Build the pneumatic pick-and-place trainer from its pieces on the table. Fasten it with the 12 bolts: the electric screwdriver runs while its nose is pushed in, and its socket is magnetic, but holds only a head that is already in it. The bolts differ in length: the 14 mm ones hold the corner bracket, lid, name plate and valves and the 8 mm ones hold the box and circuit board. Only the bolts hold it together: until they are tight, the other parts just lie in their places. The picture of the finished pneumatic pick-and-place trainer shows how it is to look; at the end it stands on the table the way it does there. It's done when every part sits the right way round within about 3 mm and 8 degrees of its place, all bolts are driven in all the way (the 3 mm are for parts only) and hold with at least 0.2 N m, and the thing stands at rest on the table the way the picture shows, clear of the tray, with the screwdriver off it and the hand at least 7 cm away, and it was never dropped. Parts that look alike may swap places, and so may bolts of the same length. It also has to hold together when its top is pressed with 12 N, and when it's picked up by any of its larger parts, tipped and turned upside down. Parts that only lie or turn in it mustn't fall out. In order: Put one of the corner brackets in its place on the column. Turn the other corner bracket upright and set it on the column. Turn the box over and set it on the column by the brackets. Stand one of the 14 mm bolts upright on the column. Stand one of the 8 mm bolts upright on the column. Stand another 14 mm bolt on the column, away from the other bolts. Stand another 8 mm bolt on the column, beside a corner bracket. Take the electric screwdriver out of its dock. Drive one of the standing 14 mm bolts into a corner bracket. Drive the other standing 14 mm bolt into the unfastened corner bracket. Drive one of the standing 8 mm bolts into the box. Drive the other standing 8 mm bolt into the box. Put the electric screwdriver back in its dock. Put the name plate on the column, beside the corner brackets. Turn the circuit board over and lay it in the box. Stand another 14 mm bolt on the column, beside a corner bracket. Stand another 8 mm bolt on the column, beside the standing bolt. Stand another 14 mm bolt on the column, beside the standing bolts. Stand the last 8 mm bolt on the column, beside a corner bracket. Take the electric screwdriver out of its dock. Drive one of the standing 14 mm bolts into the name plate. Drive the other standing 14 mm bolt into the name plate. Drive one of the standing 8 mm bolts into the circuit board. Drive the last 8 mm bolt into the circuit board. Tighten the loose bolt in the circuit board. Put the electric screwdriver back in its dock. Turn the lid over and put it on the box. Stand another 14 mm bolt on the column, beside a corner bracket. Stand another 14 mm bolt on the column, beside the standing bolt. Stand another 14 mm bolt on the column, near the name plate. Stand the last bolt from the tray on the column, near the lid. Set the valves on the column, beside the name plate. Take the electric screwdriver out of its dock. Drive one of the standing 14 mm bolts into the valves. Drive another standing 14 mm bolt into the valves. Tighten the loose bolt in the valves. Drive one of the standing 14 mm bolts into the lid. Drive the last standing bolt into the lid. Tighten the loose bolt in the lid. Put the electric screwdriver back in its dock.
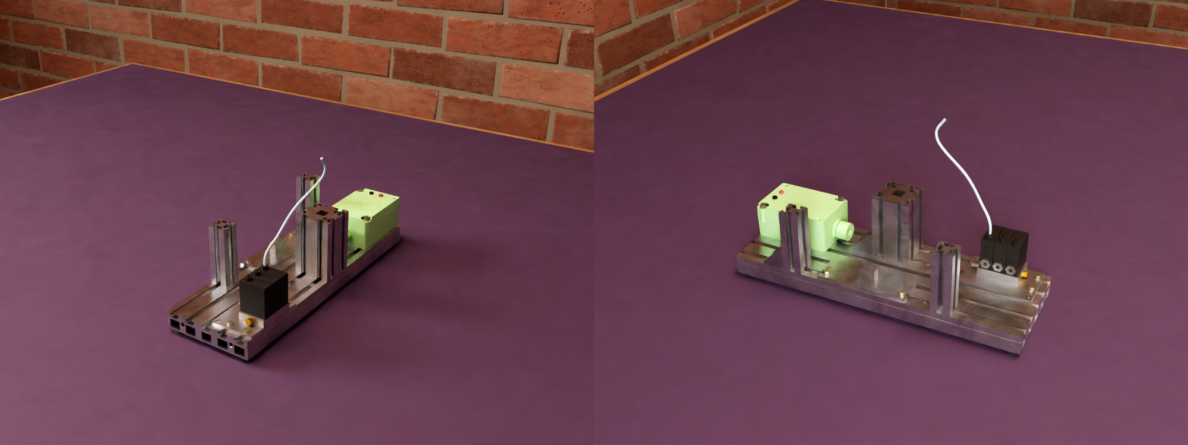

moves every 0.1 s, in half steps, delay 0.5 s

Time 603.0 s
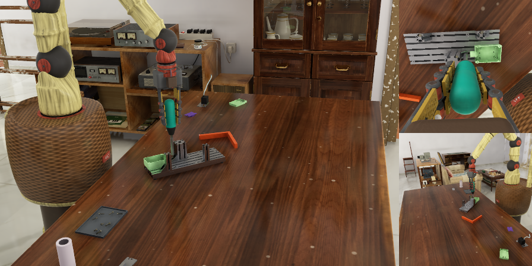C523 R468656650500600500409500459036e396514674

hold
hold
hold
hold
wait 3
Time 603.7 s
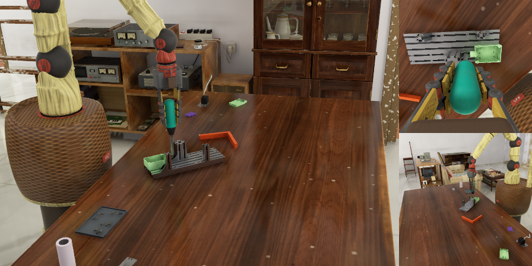C523 R468656650500600500409500459036e396514674

hold
hold
hold
hold
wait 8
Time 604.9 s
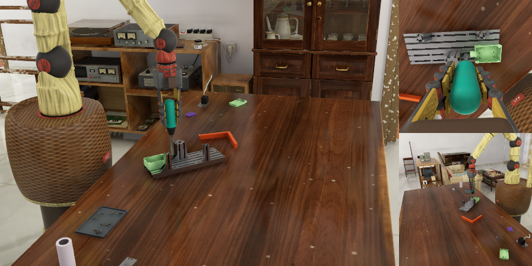C523 R468656650500600500409500459036e396514674

hold
hold
hold
hold
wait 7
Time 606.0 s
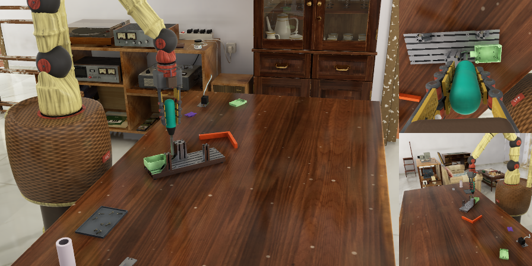C523 R468656650500600500409500459036e396514674

hold
hold
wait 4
R500496500
R500500500
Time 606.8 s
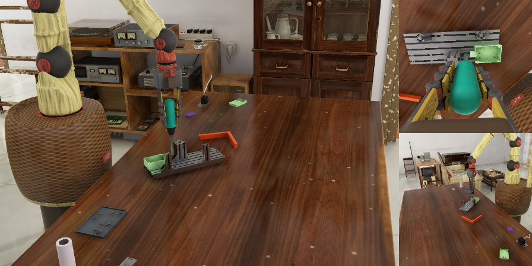C523 R468656650500600500409500459036e396514674

R500502500
R499502502
R499500502
R497500501
R497502501
R497502501
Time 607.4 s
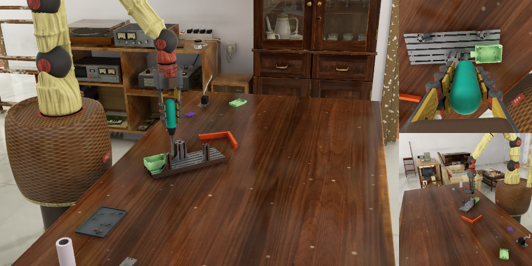C523 R469657650500600500409500459036e397514674

R498494499
hold
R498496499
hold
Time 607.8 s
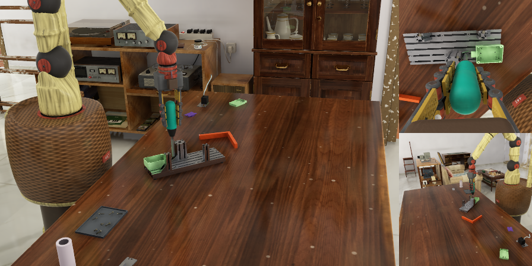C523 R469658651500600500409500459036e397515674

hold
hold
hold
hold
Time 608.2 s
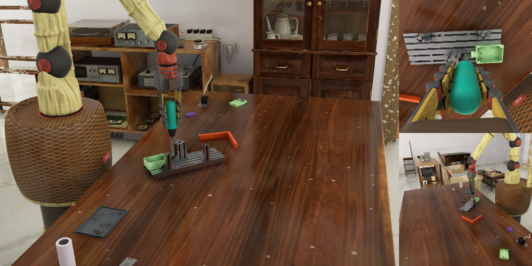C523 R469658651500600500409500459036e397515674

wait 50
R497496498
hold
hold
R498496499
hold
hold
R497496501
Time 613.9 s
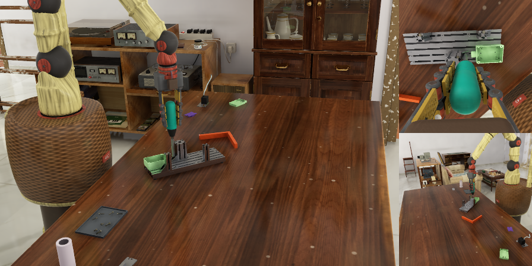C523 R469658651500600500409500459036e397515674

R496496499
hold
R495496497
hold
hold
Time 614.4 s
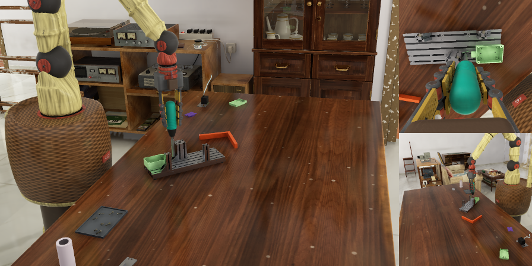C523 R469658651500600500409500459036e397515674

R499496497
hold
R500496500
hold
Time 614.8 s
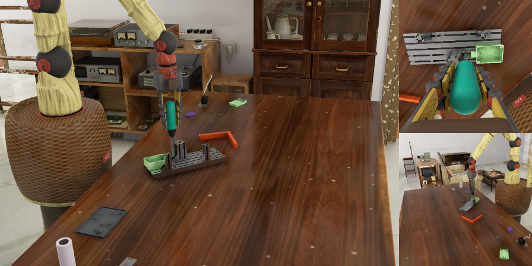C523 R469658651500600500409500459036e397515674

hold
hold
hold
hold
